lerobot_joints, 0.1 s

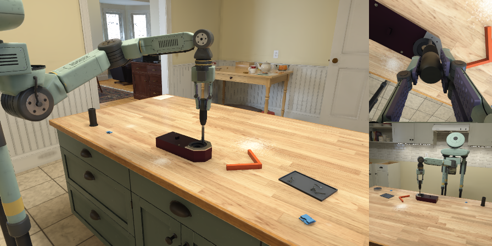R joints -12 111 90 73 70 96 -93, 757 -268 972, 1 -1 -100, 50 -87 1, 30. Torso joints 620. Base. Camera 3 -878 1222, 69 65 -32, 68 -73 -1
{"j1.pos": -12.0, "j2.pos": 110.9, "j3.pos": 89.7, "j4.pos": 73.5, "j5.pos": 70.1, "j6.pos": 95.6, "j7.pos": -92.5, "grip.pos": 25, "t1.pos": 620.4, "forward.pos": 0.0, "left.pos": 0.0, "turn_left.pos": 0.0}

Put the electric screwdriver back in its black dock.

{"j1.pos": -12.0, "j2.pos": 111.3, "j3.pos": 89.4, "j4.pos": 73.0, "j5.pos": 69.8, "j6.pos": 96.1, "j7.pos": -92.2, "grip.pos": 0, "t1.pos": 620.2, "forward.pos": 0.0, "left.pos": 0.0, "turn_left.pos": 0.0}
